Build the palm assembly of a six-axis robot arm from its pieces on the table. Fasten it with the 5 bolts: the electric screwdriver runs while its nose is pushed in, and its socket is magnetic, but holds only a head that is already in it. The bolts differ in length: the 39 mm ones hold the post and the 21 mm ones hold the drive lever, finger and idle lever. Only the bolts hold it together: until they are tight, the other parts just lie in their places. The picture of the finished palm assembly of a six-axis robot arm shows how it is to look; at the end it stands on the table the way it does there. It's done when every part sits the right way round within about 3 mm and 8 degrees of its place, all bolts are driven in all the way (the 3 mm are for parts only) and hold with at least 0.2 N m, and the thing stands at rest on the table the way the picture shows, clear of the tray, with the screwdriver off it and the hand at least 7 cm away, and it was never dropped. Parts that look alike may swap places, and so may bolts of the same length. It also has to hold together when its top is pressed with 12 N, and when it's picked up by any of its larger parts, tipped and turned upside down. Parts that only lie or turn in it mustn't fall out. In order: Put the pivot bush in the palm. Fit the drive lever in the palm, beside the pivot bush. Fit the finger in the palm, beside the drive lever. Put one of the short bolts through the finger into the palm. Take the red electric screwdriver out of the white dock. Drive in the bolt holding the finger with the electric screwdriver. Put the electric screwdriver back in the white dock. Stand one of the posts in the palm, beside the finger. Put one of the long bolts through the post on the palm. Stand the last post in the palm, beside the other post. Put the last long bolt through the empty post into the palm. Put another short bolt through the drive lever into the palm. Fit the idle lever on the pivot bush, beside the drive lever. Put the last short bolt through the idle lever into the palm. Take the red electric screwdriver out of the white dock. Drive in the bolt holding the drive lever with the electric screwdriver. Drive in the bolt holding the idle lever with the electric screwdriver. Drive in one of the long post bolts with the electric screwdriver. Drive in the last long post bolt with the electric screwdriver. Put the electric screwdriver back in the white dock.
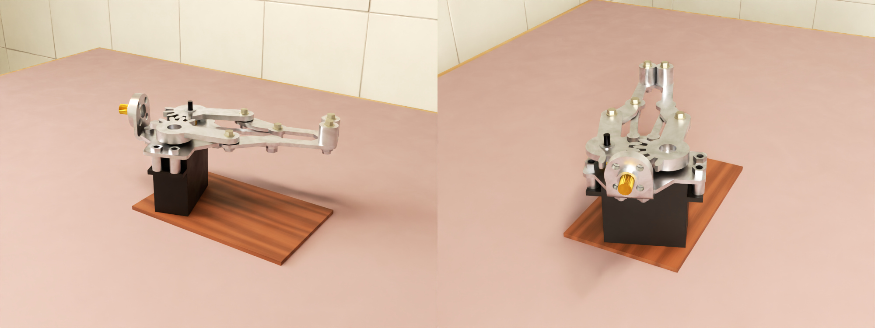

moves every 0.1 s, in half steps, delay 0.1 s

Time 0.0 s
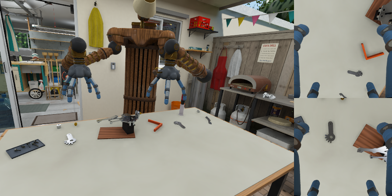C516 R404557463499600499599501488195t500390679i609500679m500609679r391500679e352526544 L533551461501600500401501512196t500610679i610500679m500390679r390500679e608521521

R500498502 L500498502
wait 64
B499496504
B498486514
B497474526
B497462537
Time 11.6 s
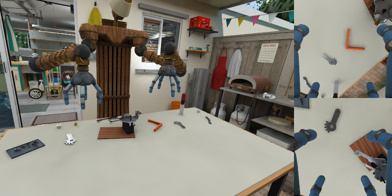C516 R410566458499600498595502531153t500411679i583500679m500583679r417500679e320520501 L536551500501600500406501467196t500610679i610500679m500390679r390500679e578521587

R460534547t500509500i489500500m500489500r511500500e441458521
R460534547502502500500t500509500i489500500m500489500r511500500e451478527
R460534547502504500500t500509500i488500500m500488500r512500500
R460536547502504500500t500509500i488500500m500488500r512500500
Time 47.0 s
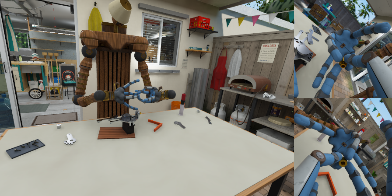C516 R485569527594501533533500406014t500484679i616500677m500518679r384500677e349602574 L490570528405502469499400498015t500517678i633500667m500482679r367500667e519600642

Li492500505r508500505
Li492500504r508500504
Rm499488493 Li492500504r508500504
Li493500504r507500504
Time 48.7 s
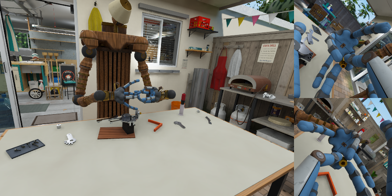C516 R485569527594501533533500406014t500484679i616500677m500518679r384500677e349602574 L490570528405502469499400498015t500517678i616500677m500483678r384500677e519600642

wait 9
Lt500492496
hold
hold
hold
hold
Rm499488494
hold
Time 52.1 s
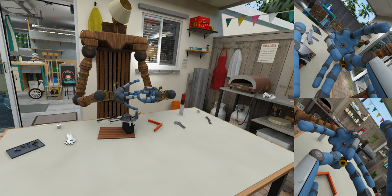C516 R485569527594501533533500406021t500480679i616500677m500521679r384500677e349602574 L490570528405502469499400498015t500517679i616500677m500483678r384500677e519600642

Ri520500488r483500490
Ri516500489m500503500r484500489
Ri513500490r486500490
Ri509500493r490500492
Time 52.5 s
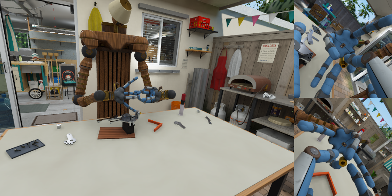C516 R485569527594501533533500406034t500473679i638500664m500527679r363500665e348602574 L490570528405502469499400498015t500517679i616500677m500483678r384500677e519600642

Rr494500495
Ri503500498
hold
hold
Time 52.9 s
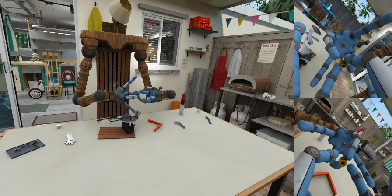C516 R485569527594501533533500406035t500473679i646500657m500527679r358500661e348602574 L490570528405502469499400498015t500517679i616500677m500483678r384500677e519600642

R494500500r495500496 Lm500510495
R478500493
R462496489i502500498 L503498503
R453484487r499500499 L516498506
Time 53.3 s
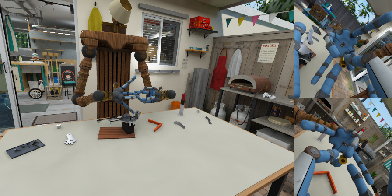C516 R482570526594501533533500406035t500473679i644500659m500527679r355500658e347602574 L490570528405502469499400498015t500517679i616500677m500482679r384500677e519600642

R445476485499500502500e476492496 L526500506501500498500
R432478476496500509500 L529502491507500486500e570472499
R422482470494500518500 L524504471510500475500
R420488469492498525500 L507502455512500466500m500511494
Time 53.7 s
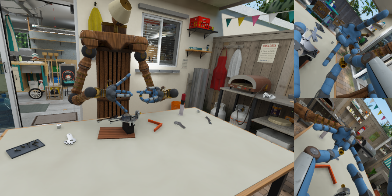C516 R469566521594507532532500405035t500473679i644500659m500527679r354500658e340600573 L496571527405510470491401495015t500517679i616500677m500482679r384500677e526597642

R419496467490498527500 L488502445514498459500
R415498464489500532500 L475502440515498453500
R408498461487500536500 L470502439518498448500
R403498461486498541500 L468500440517496446500e602406404
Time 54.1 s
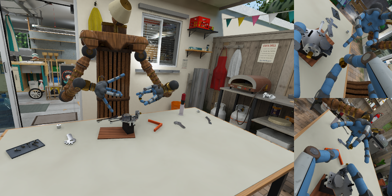C516 R450565513590531531532501405035t500473679i644500660m500527679r354500658e325592562 L494573515414543474460410483015t500517679i616500677m500483679r384500677e550584632

R403498461486498543500 L469500442517496444500
R408498463485500545500e419404426 L467502444517496444500
R410500463485500545500 L468502446515496447500
R410500463485500545500 L468502446515496447500
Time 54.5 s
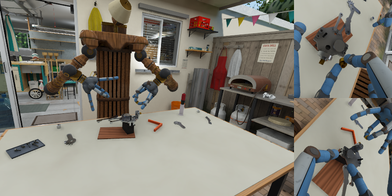C516 R429567504574562526532501405035t500473679i644500660m500527679r354500658e307574546 L488575502439578482428437471015t500517678i616500677m500483679r384500677e569562607

R411500465485500545500i503500497 L467504444515496447500
R413500464485500547500e453400446 L467508442516496449500e472392348
R415500466485500545500 L465516443514496449500
R415500466485500545500 L468524448512498451500e436414370
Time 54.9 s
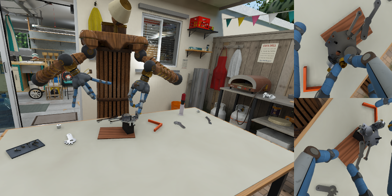C516 R409568494548586517532501405035t500473679i644500660m500527679r354500658e294553535 L483578489474596494411474463015t500517678i616500677m500483678r384500677e569538575

R411502465486500543500 L475532459511498460500e437428396
R410502463486500543500 L485534473505498472500m500510495
R410502463488500540500e479426481 L495534489500500485500
R415500464488500536500e474424488 L502528500499500496500
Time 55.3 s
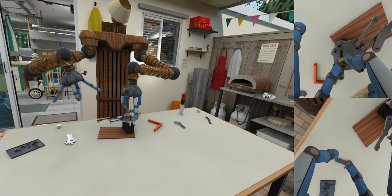C516 R388569485518598507532500405035t500473679i644500660m500527679r354500658e288535529 L478586481500600501408501461015t500517678i616500677m500483678r384500677e556524552

R422500468491500529500e468406496
R433500474493500520500e467396500
R450500482497500511500e475422506
R466500488
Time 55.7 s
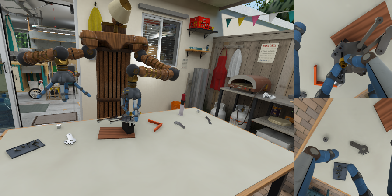C516 R371570478500600500532501405035t500473679i644500660m500527679r354500658e280515528 L479588480501600501408501461015t500517678i616500677m500483679r384500677e555525551

hold
hold
R503496503498500500500
hold
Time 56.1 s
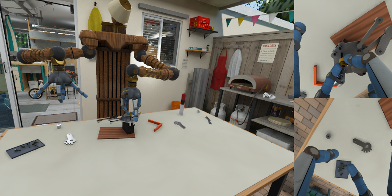C516 R367570476499600501532501405035t500473679i644500660m500527679r354500658e278511530 L479588480501600501408501461015t500517678i616500677m500483679r384500677e555525552

L501498504
hold
hold
hold
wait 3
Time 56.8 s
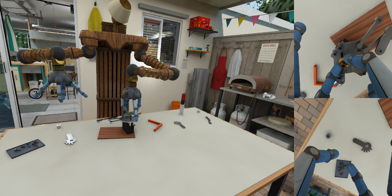C516 R367570476499600500532500405035t500473679i644500660m500527679r354500658e278511530 L479588480501600500408501461015t500517678i616500677m500483679r384500677e555525552

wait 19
L502500501502500500500
L502502500
L502504500
L502504501500500502500m499510495
hold
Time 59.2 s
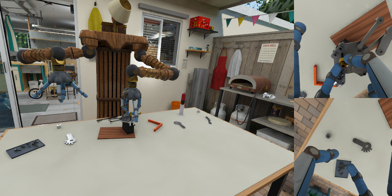C516 R367570476499600500532500405035t500473679i644500660m500527679r354500658e278511530 L479589480501600502408502461015t500517678i616500677m500483679r384500677e555525551

L502500501
hold
Lm500510495
L503502503
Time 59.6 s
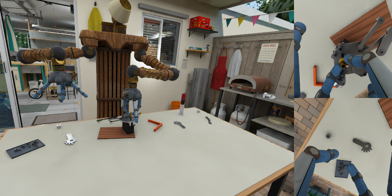C516 R367570477499600500532500405035t500473679i644500660m500527679r354500658e278511530 L479590480500600502408501461015t500516678i616500677m499483679r384500677e555526551

Lt500493496
L500504502
L500502502
L501500504
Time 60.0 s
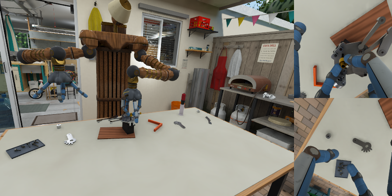C516 R367570476499600500532500405035t500473679i644500660m500527679r354500658e278511530 L479590480500600502408501461015t500516678i616500677m500482679r384500677e555526552

hold
L501500504
L500500502
L500500502
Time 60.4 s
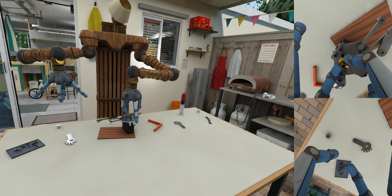C516 R367570476499600500532500405035t500473679i644500660m500527679r354500658e278511530 L479591480500600502408501461015t500516678i616500677m500482679r384500677e555526552

L500502502
L500504502m500511494
L501506504
L501506504
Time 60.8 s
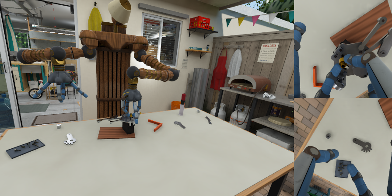C516 R367570476499600500532500405035t500473679i644500660m500527679r354500658e278511530 L479591480500600502408501461015t500516678i616500677m500482679r384500677e555527552

L501504504
hold
L500500502
Lm498510495
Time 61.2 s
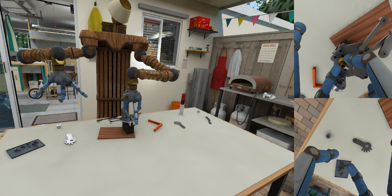C516 R367570476499600500532500405035t500473679i644500660m500527679r354500658e278511530 L479593480500600502408501461015t500516678i616500677m501483679r384500677e555528552

hold
L501500504
hold
L501502504m499511494
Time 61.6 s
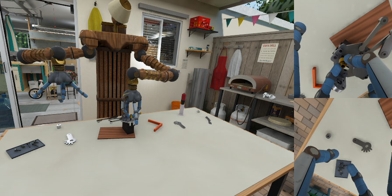C516 R367570476499600500532500405035t500473679i644500660m500527679r354500658e278511530 L479593480500600502408501461015t500516678i616500677m500482679r384500677e555528552

L501506504
L501508504e497498497
L500506502
hold
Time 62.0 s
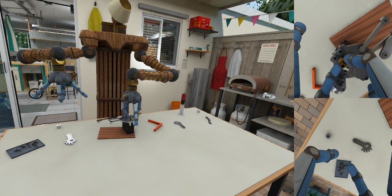C516 R367570476499600500532500405035t500473679i644500660m500527679r354500658e278511530 L479594480500600502408501461015t500516678i616500677m501483679r384500677e555528552

L501500504
hold
hold
hold
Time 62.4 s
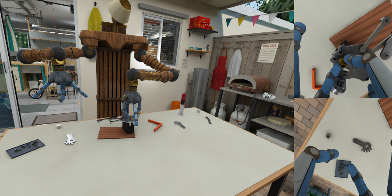C516 R367570476499600500532500405035t500473679i644500660m500527679r354500658e278511530 L479595480500600502408501461015t500516678i616500677m501483679r384500677e555528552

L501502504
L501506504m498510494
L500508502
L500508502m498510495
L501508504t500497498m499505498
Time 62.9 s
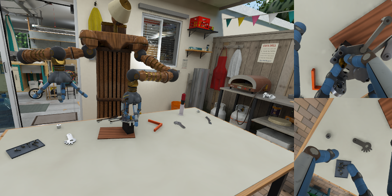C516 R367570476499600500532500405035t500473679i644500660m500527679r354500658e278511530 L479596480500600502408501461015t500516678i616500677m500483678r384500677e554529552

L501506504t500501500m501500500
Lt500501500m501499500
Lt500501500m500498500
L500498502t500502500m499498500
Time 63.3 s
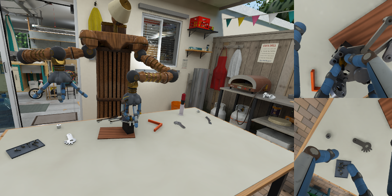C516 R367570476499600500532500405035t500473679i644500660m500527679r354500658e278511530 L479598480500600502408501461018t500518679i616500677m501481679r384500677e554529553

hold
hold
Lt500501500i507500497r493500497
Li517500491r483500491
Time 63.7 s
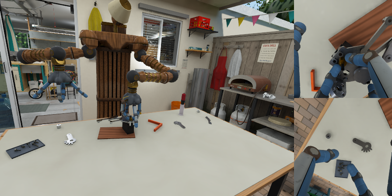C516 R367570476499600500532500405035t500473679i644500660m500527679r354500658e278511530 L479598480500600502408501461021t500520679i616500677m500479679r384500677e554529553

Lt500501500i520500488r480500488
Li519500486m500499500r481500486
Li513500490r487500490
Li509500493r491500493
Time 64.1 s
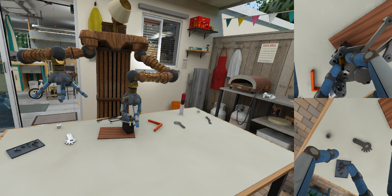C516 R367570476499600500532500405035t500473679i644500660m500527679r354500658e278511530 L479598480500600502408501461023t500521679i638500664m500479679r362500664e554529553

Li505500496r495500496
Li503500498r497500498
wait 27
Rt500497501m500503501
Rt500479506m500521506
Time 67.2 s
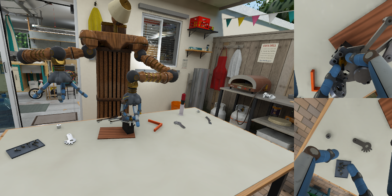C516 R367570476499600500532500405035t500473679i644500660m500527679r354500658e278511530 L479598480500600502408501461023t500521679i646500658m500478679r354500658e554529553

Rt500454508m500550507
Rt500432501m500565502
Rt500443494m500561493
Rt500466492m500538492
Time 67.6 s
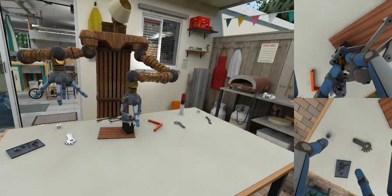C516 R367570476499600500532500405126t500426687i644500660m500572687r354500658e278511530 L479598480500600502408501461023t500521679i646500658m500478679r354500658e554529553

Rt500485495
hold
hold
hold
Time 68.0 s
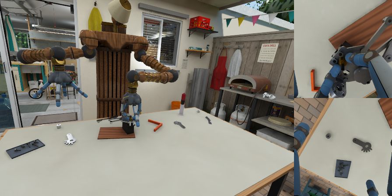C516 R367570476499600500532500405195t500390679i644500660m500609679r354500658e278511530 L479598480500600502408501461023t500521679i646500658m500478679r354500658e554529553

Rt500501500
Rt500501500
Rt500504500i502500498m500497500 L501496504
R502490501t500508500m500492500 L501480504
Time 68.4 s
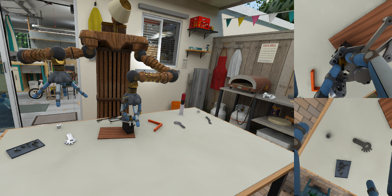C516 R367570476499600500532500405195t500391679i644500660m500610679r354500658e278511530 L479598480500600502408501461023t500521679i646500658m500478679r354500658e554529553

R502482501t500512500m500489500 L500462502
R507482496500504500500t500510499i503500497m500490499 L500454502
R512490491500508500500t500507499m500490499 L501460504e499476490
R517510485500514500500t500505500m500490500 L502476501
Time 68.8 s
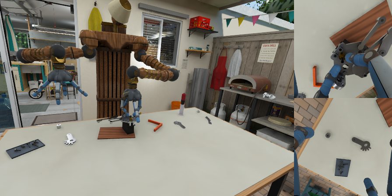C516 R368567475499600500530500405173t500404679i642500661m500596679r354500658e279510529 L479590480500600501408501461023t500521679i646500658m500478679r354500658e555527552

R518528481500520500500t500506500m500488500e519512477 L502492501
R519540479500526500500t500507500m500488500
R519544479498532500500t500508500m500489500
R520548482498536500500t500507500m500488500
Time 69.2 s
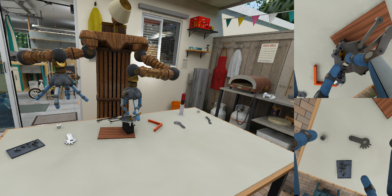C516 R372574470499600501513501401151t500412679i642500661m500582679r354500658e282512525 L479588480500600502408501461023t500521679i646500658m500478679r354500658e555525551

R520548482498538500500t500507500m500488500
R518546483500538500500t500508500m500488500
R520544482500538500500t500508500m500488500e525532485
R520544481498538500500t500509500m500488500
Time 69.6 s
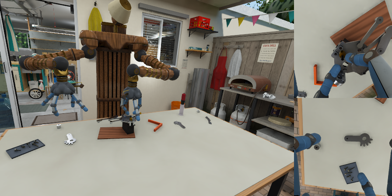C516 R376585466499600502483502401127t500422679i642500661m500568679r354500658e288521521 L479588480500600502408501461023t500521679i646500658m500478679r354500658e555525551

R518544481498538500500t500508500m500488500
R518544483498538500500t500510500m500488500
R518542483498538499500t500512500m500488500e524532488
R518544483498538499500t500512500m500488496
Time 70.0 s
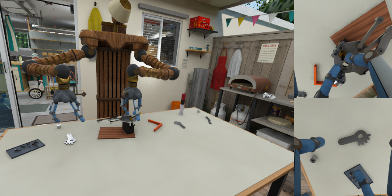C516 R380595461499600502454501411101t500433679i642500661m500554679r354500658e293528519 L479588480500600502408501461023t500521679i646500658m500478679r354500658e555524551

R518546481498536500500t500512500m500488491
R518548481498534500500t500512500m500490490
R518548483498532500500t500512499m500488488
R517542485498528500500t500512494m500490492
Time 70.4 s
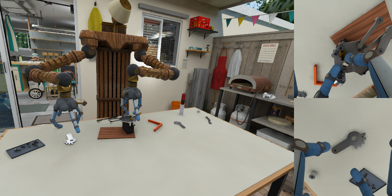C516 R384606456500600502431501427069t500449679i642500661m500539669r354500658e298536517 L479588480500600502408501461023t500521679i646500658m500478679r354500658e555525551

R515538488498522500500t500511489m500496495e525522492
R510534491498514500500t500510488m500497499
R507530494498508500500t500511490
R506524499t500505500i503500497m500496498r501500501
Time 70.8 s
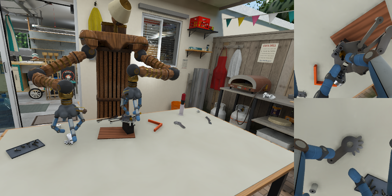C516 R387615453499600502421501439047t500464666i642500661m500531663r354500658e303542516 L479588480500600502408501461023t500521679i646500658m500478679r354500658e555525551

R502516501t500500503i500500499m500493496r505500504
R500508502t500500501i496500503m500491495r507500506
Ri494500505m500494497r508500506
Rt500503497i495500504r508500506
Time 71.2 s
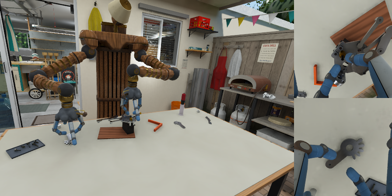C516 R387619453500600502421501439036t500467667i636500666m500523659r360500662e305544517 L479588480500600502408501461023t500521679i646500658m500478679r354500658e555525551

Rt500504496i496500503m500499500r508500506
Rt500502497i510500492m500508504r491500492
hold
Rt500499500
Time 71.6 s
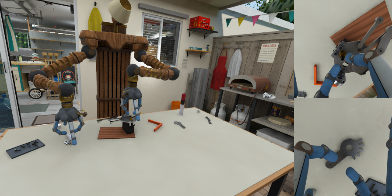C516 R387619453500600501421500439035t500471663i637500665m500525661r361500663e304544517 L479588480500600502408501461023t500521679i646500658m500478679r354500658e555525551

Ri505500495
Ri504500496
Ri504500496r499500500
Ri503500497
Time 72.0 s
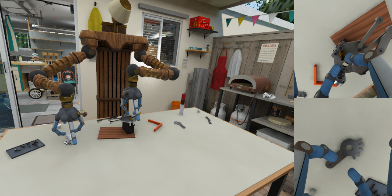C516 R387619453500600501421500439040t500470663i642500662m500530662r354500657e304544517 L479588480500600502408501461023t500521679i646500658m500478679r354500658e555525551

Ri503500497
hold
Ri503500497
Ri503500497
Ri503500497
Ri507500494
hold
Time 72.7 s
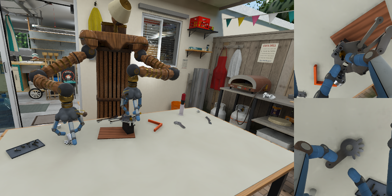C516 R387619453500600501421500439040t500470663i639500664m500530662r354500657e304544517 L479588480500600502408501461023t500521679i646500658m500478679r354500658e555525551

Ri508500493
Ri503500497
hold
hold
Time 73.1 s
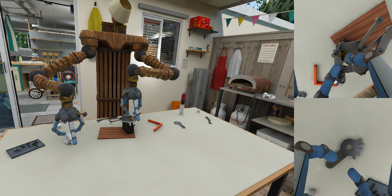C516 R387619453500600501421500439040t500470663i646500658m500530662r354500657e304544517 L479588480500600502408501461023t500521679i646500658m500478679r354500658e555525551

hold
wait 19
R503506503
R503520505500502500500
R503528505
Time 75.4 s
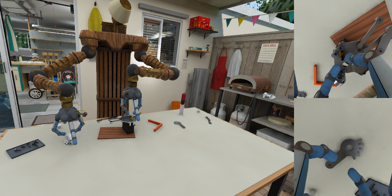C516 R387619453500600501421501439040t500470663i646500657m500530662r354500657e305544517 L479588480500600502408501461023t500521679i646500658m500478679r354500658e555525551

R503526505e506510500
R503522505
R501520504
R501516504
